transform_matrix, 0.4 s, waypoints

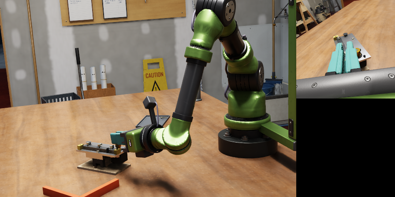R 386 38 98, 49 -86 -17, -87 -49 -1, 8. Camera 561 1185 455, -22 -95 -22, -97 24 -7
matrix: 0.076 -0.870 0.488 0.386 -0.149 -0.494 -0.857 0.038 0.986 -0.008 -0.167 0.098; gripper: 0.008

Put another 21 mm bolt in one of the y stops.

matrix: 0.083 -0.874 0.480 0.387 -0.153 -0.487 -0.860 0.038 0.985 -0.002 -0.174 0.096; gripper: 0.000
